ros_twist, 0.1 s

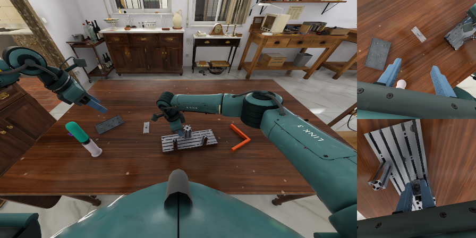R 491 -9 77, 5 -26 -96, 98 18 0, 17. L 481 313 258, 30 -30 -91, -71 -70 0, 62. Base. Head 0 45. Camera 110 0 554, 71 0 -71, 0 -100 0

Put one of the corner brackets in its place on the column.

right_twist: {linear: {x: 0.001, y: 0.003, z: -0.056}, angular: {x: 0.00, y: 0.00, z: 0.00}}
right_gripper: {position: 0.000}
left_twist: {linear: {x: 0.001, y: 0.005, z: 0.001}, angular: {x: 0.00, y: 0.00, z: 0.00}}
left_gripper: {position: 0.061}
cmd_vel: {linear: {x: 0.000, y: 0.000}, angular: {z: 0.00}}
head: {pan: 0.00, tilt: 0.00}
